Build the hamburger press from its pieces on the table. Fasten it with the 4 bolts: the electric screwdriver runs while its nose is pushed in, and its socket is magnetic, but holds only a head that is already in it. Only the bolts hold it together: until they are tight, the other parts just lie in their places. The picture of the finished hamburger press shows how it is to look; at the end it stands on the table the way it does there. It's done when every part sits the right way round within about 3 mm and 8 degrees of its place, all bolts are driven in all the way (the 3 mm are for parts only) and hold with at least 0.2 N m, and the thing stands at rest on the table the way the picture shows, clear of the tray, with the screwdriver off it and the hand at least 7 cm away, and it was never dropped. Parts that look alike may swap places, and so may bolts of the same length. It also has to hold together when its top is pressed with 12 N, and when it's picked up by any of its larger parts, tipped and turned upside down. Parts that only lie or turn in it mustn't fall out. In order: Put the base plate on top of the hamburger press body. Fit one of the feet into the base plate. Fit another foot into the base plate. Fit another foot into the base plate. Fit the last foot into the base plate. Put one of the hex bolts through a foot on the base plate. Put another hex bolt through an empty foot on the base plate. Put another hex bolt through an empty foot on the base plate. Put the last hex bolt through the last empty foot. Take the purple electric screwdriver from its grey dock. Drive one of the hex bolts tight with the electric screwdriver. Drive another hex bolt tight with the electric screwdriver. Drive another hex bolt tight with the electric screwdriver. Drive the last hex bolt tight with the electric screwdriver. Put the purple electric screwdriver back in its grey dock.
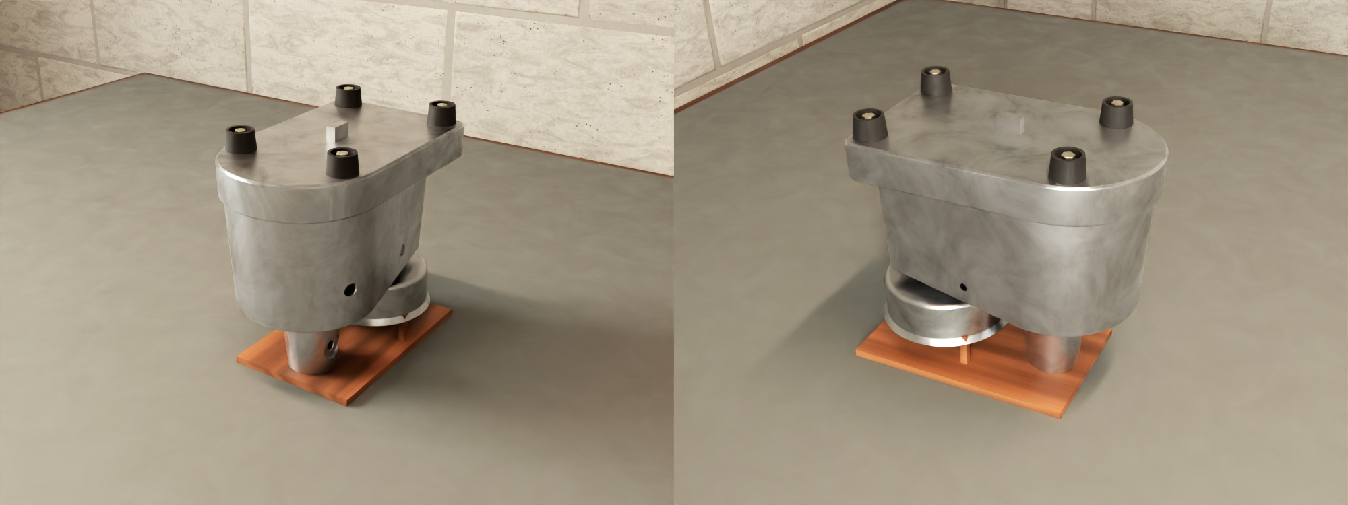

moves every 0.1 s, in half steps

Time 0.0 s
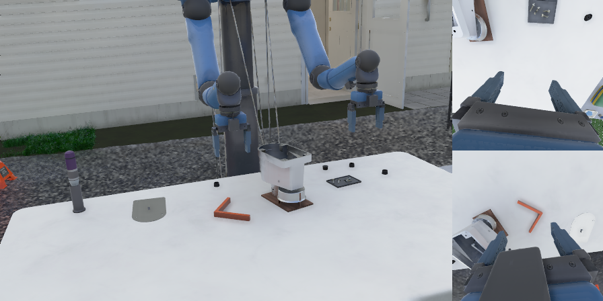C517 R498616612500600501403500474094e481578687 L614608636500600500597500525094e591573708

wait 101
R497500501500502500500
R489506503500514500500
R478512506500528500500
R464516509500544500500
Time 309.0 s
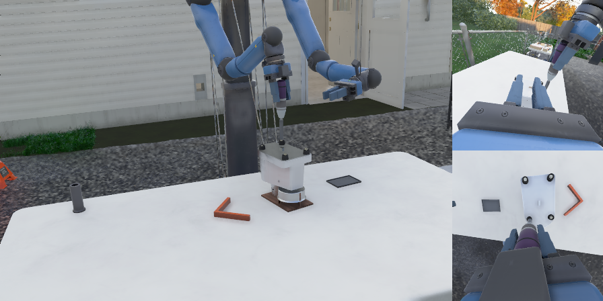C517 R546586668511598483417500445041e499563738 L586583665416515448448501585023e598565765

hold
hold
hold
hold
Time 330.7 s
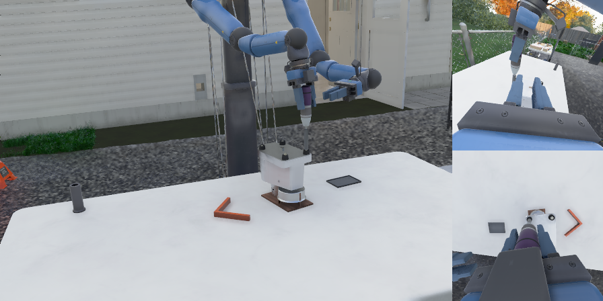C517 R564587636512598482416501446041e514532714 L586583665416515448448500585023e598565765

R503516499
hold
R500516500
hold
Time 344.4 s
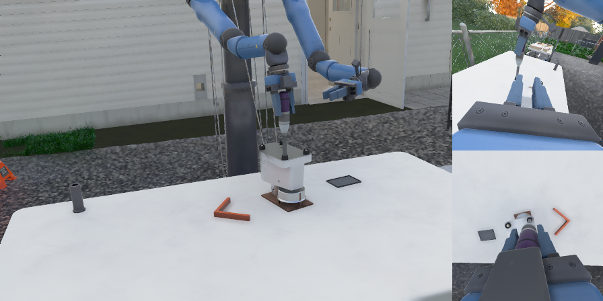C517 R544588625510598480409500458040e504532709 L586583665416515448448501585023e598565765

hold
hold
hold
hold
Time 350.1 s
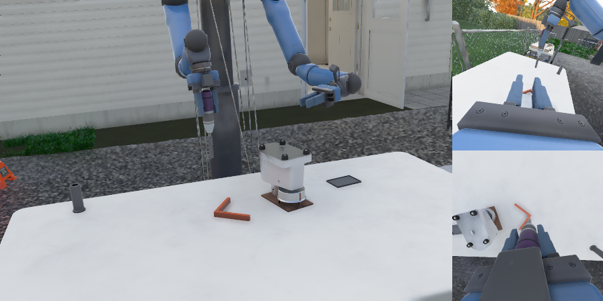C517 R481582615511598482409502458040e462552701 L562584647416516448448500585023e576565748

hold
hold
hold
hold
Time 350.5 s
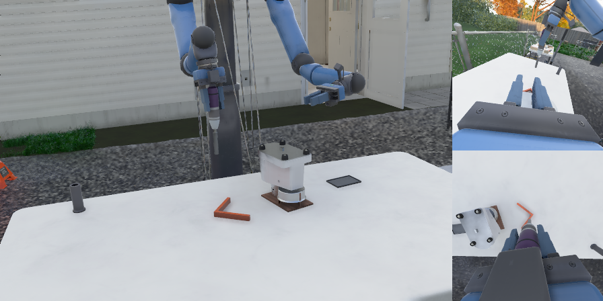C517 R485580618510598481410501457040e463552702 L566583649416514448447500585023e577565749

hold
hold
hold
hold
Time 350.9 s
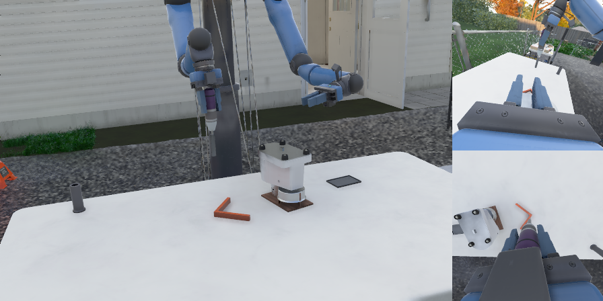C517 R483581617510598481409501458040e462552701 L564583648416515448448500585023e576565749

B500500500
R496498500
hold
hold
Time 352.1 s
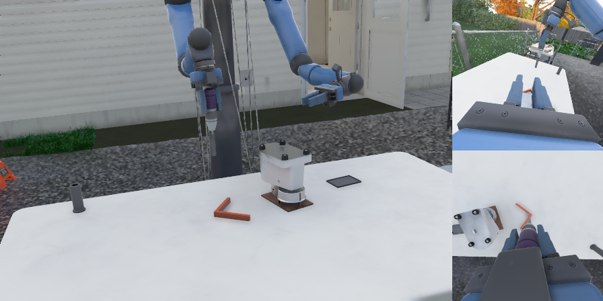C517 R483580617510598481409501458040e462552701 L564583648416515448448500585023e576565749

hold
L501498503
hold
hold
hold
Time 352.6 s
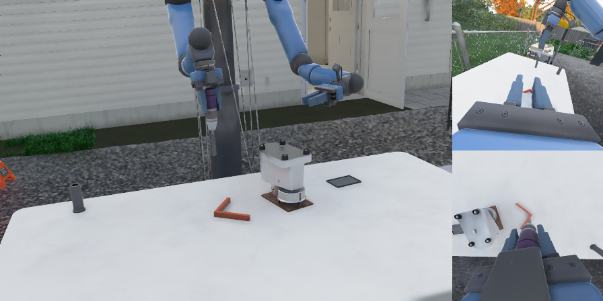C517 R483580617510598481409501458040e462552701 L565583649416515448448500585023e576565749

hold
hold
hold
hold
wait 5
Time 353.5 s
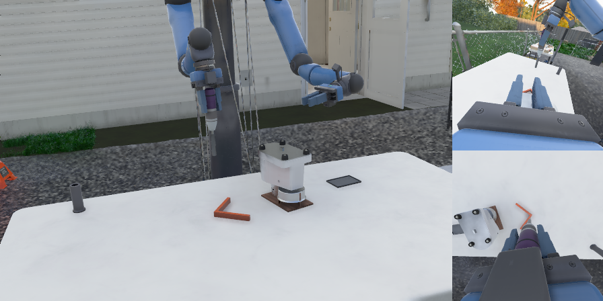C517 R483580617510598481409501458040e462552701 L564583649416515448448500585023e576565749

hold
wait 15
R486498504500504500500
R465502508500508500500
R440506516500514500500
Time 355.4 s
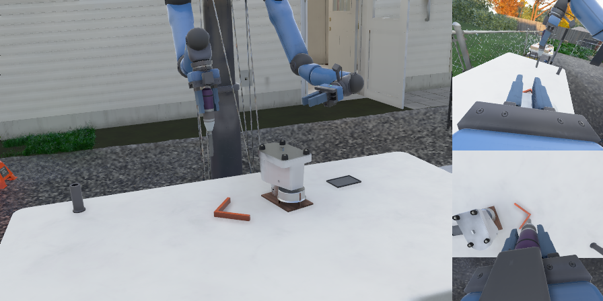C517 R480581617509598481408501460040e460553702 L565583648416515448448500585023e576565749

R418510522500520500500
R404510523500522500500
R401510523500522500500
R400512525500522500500
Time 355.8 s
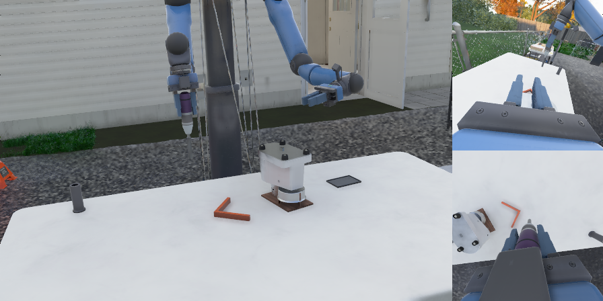C517 R460584622506598479403501476040e452559707 L564583649416515448448500585023e576565749

R402514526499524502500
R403514524499524502500
R403512524500522500500
R401512523500522500500
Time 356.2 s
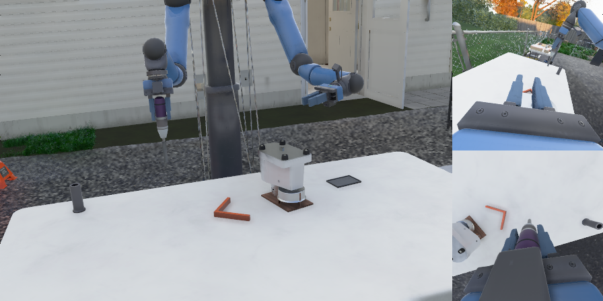C517 R438587627503598478400501493040e443563713 L565583649416515448448500585023e576565749

R401514523500524500500
R400514525500524500500
R402514526501524503500
R402514526501524503500
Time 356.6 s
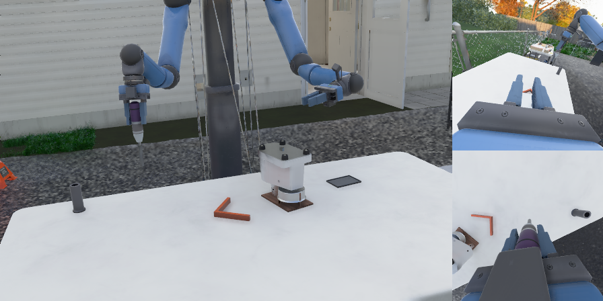C517 R415591632498598478401501512040e435564716 L564583649416515448448500585023e576565749

R402514526500522500500
R402514526500522500500
R403514524499524502500
R403514524499524502500
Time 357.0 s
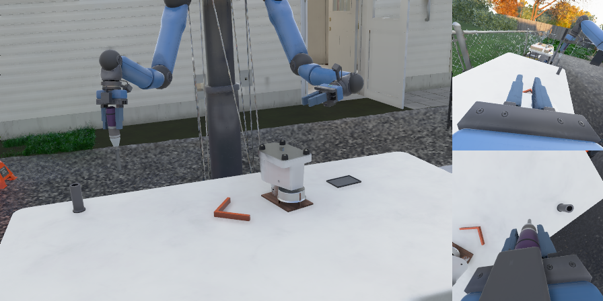C517 R393596637494598479404501529040e427564719 L564583649416515448448500585023e576565749

R403514524500524500500
R403516524500526500500
R403518524500526500500
R404518525500524500500
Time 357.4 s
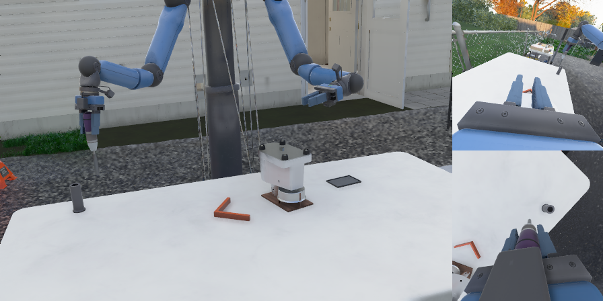C517 R371600642491598481412501547040e418561719 L564583649416515448448500585023e576565749

R405516524499526502500
R416514521499524502500
R429514519502520501500
R455518513502514501500
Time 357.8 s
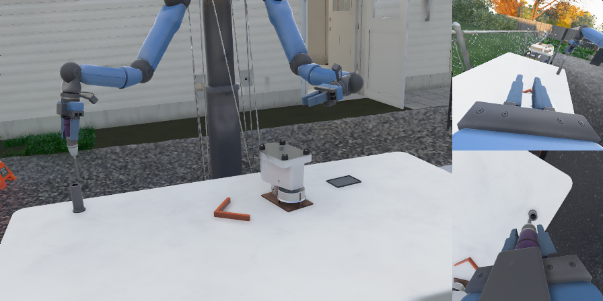C517 R353605646488598482421501561040e410556718 L564583649416515448448500585023e576565749

R484520504
R500514500
hold
hold
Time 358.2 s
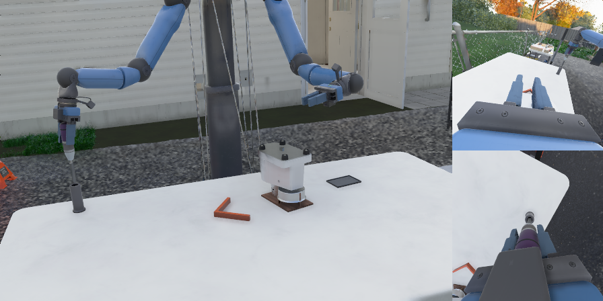C517 R349609647487598484423500564040e409556718 L564583648416515448448500585023e576565749

hold
hold
hold
hold
hold
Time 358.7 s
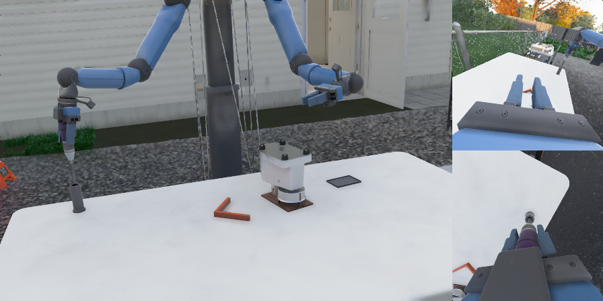C517 R349609647487598484423500564040e409556718 L564583649416515448448500585023e576565749

hold
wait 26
R501498503
R498508503498500499500
R498522503
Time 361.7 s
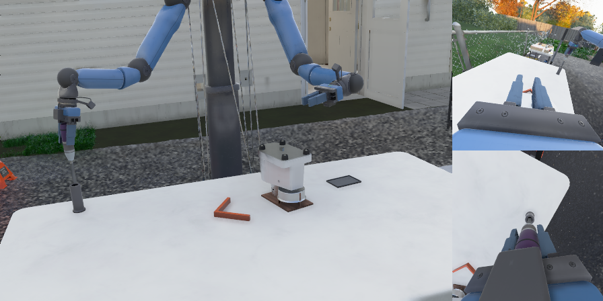C517 R349610647487598483423501564040e409556719 L564583649416515448448500585023e576565749

R499542502
R502558501
R502568501
R501568503
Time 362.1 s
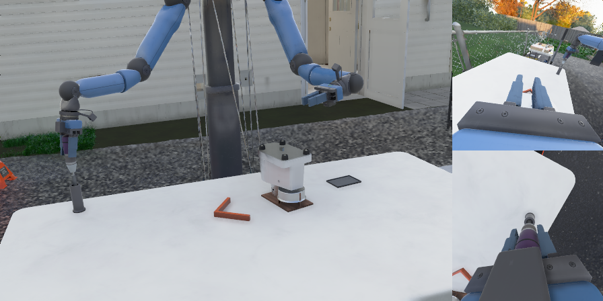C517 R349623647487598483423501564040e408555718 L564583649416515448448500585023e576565749

R499554502
R501538503
R502522501
R502514501
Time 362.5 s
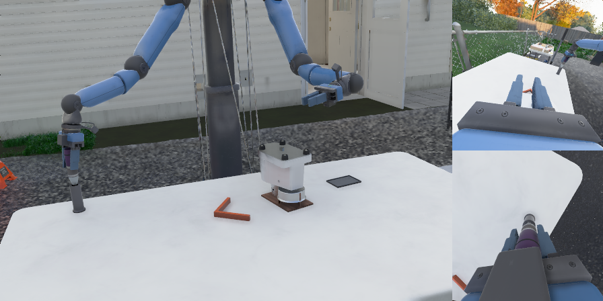C517 R349633647487598483423501564040e406553716 L564583648416515448448500585023e576565749

R502512501
R501512503
hold
R501502503500500500524
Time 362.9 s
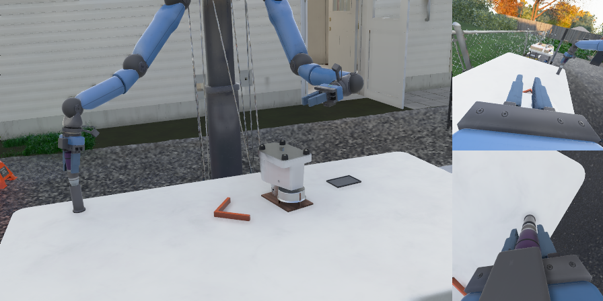C517 R349636647487598482423501564040e406552715 L564583648416515448448500585023e576565749

hold
hold
hold
hold
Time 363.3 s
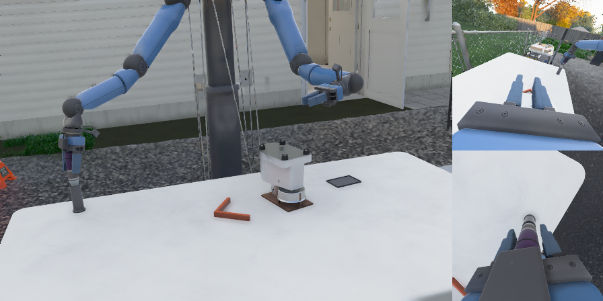C517 R349636647487598482423501564059e406552715 L564583649416515448448500585023e576565749

hold
hold
hold
R500498500
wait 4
R502490501
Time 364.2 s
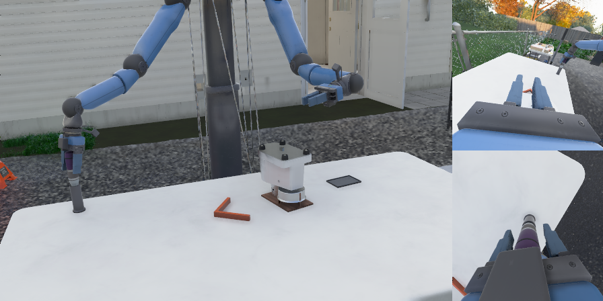C517 R349636647487598483423501564064e406552715 L564583649416515448448500585023e576565749

R504474505
R507460508
R508450509
R507442511
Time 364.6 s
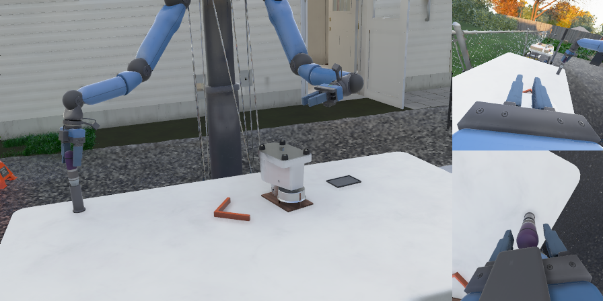C517 R350628649487598482423501564064e409557720 L564583649416515448448500585023e576565749

R507434511
R507432511
R507438511
R505448507
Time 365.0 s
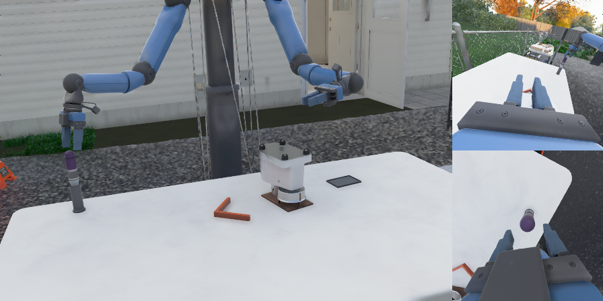C517 R352613651487597482423501564064e412560723 L564583649416515448448500585023e576565749

R504464505
R503480502
R502492501
hold
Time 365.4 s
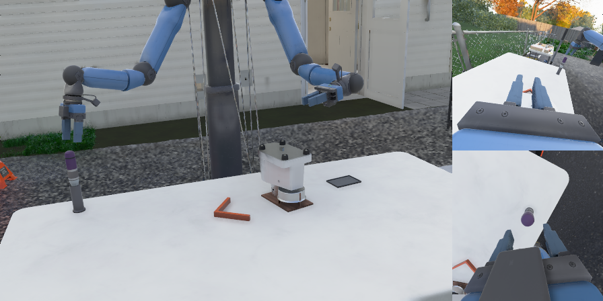C517 R353608652487598483423501564064e412561723 L564583649416515448448500585023e576565749

hold
hold
hold
hold
